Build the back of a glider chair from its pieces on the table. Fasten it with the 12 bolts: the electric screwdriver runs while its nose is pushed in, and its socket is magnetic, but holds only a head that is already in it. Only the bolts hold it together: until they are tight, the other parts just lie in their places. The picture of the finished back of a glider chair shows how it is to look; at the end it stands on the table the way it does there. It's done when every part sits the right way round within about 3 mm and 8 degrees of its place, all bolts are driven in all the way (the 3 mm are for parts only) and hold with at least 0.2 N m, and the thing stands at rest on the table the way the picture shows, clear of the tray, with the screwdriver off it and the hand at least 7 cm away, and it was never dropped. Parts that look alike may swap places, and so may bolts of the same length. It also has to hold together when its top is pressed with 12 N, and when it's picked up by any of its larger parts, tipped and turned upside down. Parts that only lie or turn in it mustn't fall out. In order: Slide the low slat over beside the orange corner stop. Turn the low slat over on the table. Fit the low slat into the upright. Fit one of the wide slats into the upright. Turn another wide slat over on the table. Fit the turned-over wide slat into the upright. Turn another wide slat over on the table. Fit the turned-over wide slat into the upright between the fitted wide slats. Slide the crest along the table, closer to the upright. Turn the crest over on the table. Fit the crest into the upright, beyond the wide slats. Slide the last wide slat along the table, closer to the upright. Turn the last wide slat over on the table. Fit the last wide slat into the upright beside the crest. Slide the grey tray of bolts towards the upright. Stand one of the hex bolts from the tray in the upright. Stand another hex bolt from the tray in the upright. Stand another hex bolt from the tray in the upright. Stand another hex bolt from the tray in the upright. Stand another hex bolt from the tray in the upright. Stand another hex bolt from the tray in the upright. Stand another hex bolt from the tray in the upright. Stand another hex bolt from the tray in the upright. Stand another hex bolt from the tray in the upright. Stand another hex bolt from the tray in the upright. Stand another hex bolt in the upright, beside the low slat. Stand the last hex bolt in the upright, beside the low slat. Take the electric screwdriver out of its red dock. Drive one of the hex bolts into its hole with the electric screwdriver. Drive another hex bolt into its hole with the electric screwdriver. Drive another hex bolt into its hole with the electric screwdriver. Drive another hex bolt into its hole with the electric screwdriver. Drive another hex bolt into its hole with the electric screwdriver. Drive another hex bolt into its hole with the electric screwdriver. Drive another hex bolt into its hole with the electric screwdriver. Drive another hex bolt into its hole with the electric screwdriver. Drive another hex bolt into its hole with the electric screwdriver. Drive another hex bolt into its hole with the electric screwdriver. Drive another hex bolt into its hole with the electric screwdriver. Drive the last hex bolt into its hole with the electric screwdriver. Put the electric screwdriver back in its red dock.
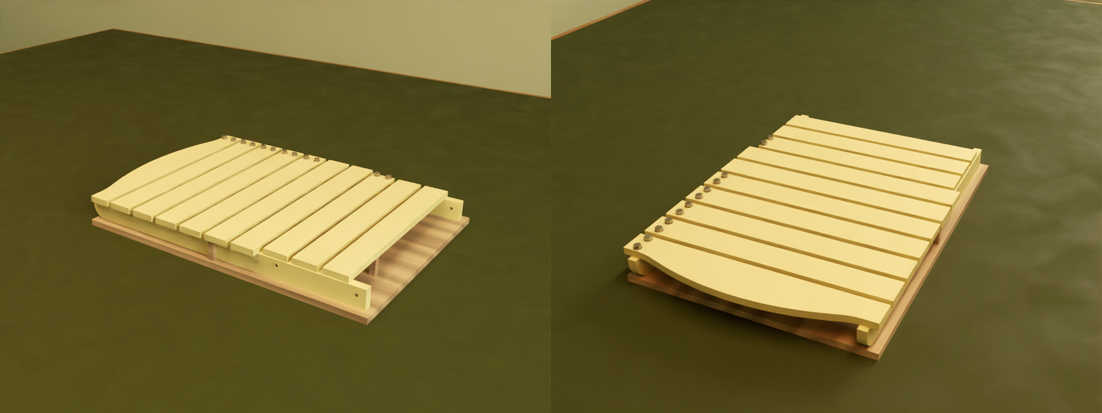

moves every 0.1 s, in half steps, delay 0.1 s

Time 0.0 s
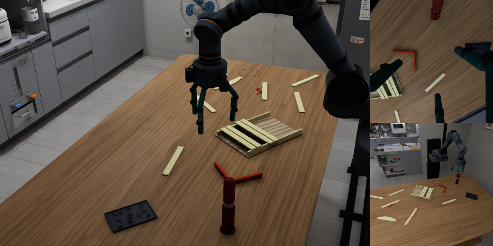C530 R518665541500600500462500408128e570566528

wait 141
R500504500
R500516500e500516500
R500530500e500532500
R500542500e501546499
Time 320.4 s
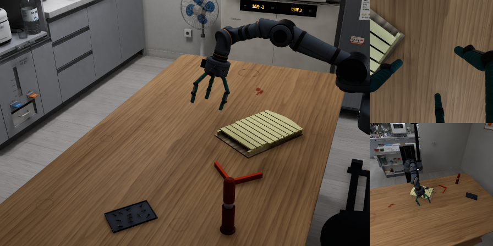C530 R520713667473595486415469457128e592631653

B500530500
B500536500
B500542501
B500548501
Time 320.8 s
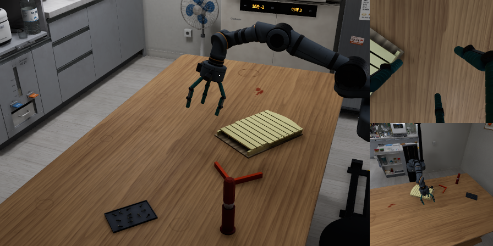C530 R514713654473595486415469457128e588631641

B500553500
B500557500
B501561501
B501565501
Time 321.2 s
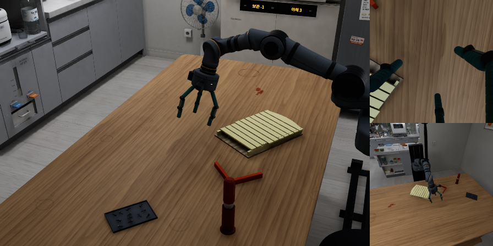C530 R505713631473595486415469457128e579631620

B500568500
B500570500
B500571501
B501572501
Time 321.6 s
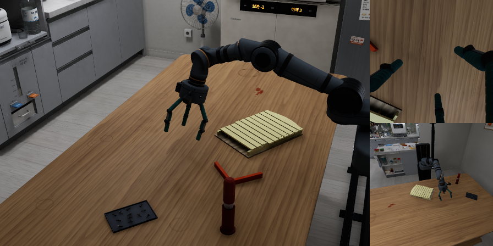C530 R494712604473595486415469457128e568631593

B501573500
B500573500
B501572501
B501570501
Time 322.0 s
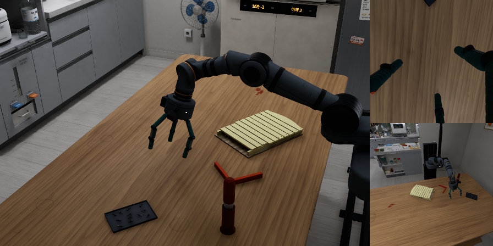C530 R482713574473595486415469457128e556631564

B500568500
B501565500
B501561501
B500557501
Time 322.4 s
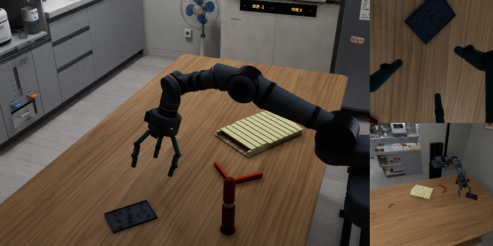C530 R470712547473595486415469457128e544631536

B500553500
B501548500
B501543500
B500537500
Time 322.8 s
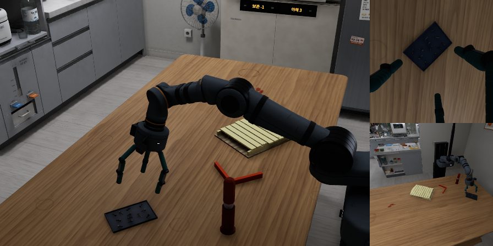C530 R461712526473595486415469456128e535631515

B500530500
B501523501
B500517501
B500511500
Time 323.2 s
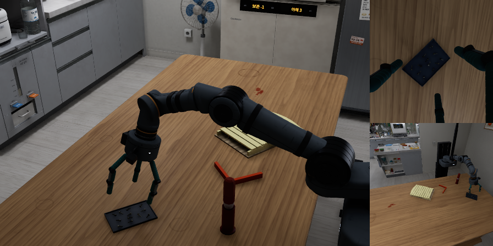C530 R457713515473595486415469456128e530631502

hold
hold
hold
hold
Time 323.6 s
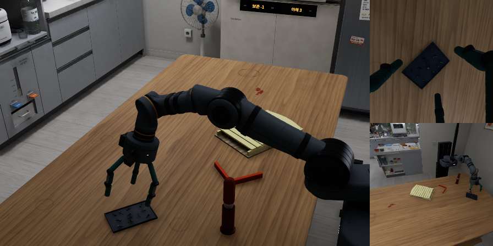C530 R456713513473595486415469457128e529631499

hold
hold
hold
hold
hold
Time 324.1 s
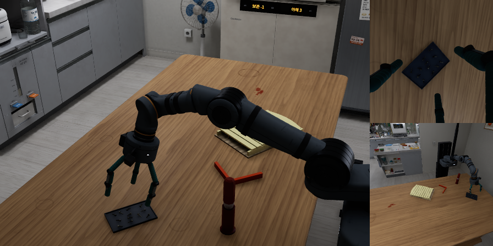C530 R456713513473595486415469456128e529631499

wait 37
R499504499
R497510500
R492520500
R486532500
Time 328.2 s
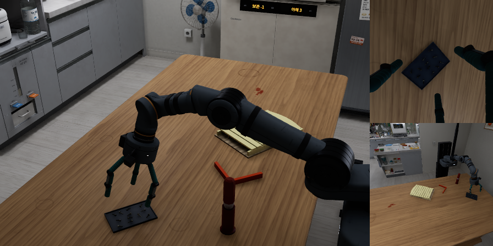C530 R456714513473595486415469456128e528632499

R483544500
R480550499
R482548498
R484544498500502503500
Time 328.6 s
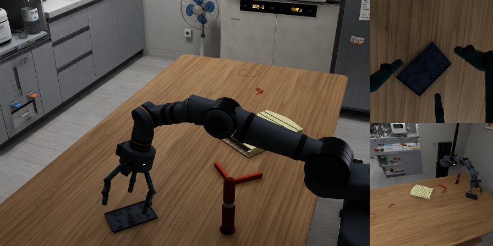C530 R452722513473595486415470456128e525640501

R486536500
R489528500
R490520501
R493514498500500500500
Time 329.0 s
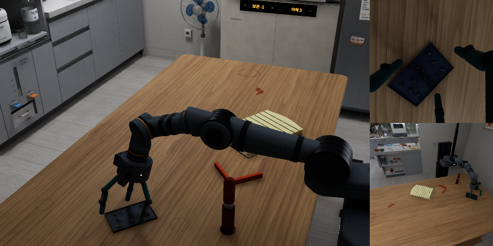C530 R450730513472595486415469457128e524649501

R496508501
R496506501
hold
hold
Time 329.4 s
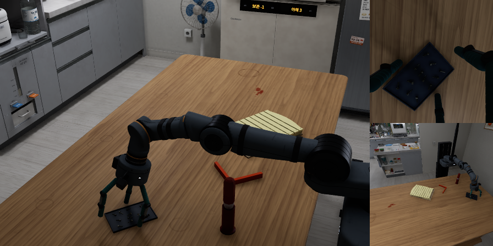C530 R449733513473595486415469457128e523653502

hold
R500500500500500500475
hold
hold
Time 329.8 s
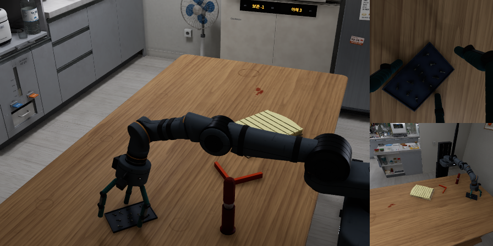C530 R449733513473595486415469457126e523654502

hold
hold
hold
hold
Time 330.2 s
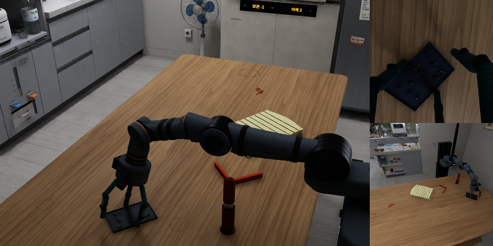C530 R449733513473595486415469457113e523654502

hold
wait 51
R497500500
R497498500
hold
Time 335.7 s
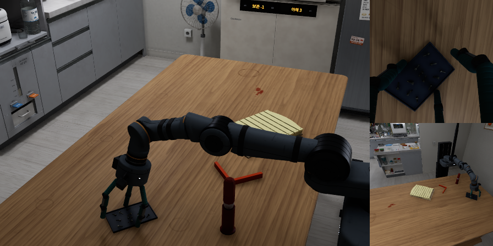C530 R449733513473595486415469457112e523654502

hold
R499496501
R501494501
R506492503
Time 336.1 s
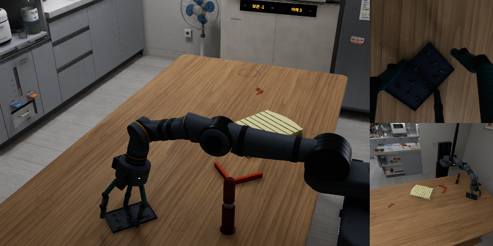C530 R449733513473595486415469457112e523654503

R513490505
R520490509
R528490512
R535490514
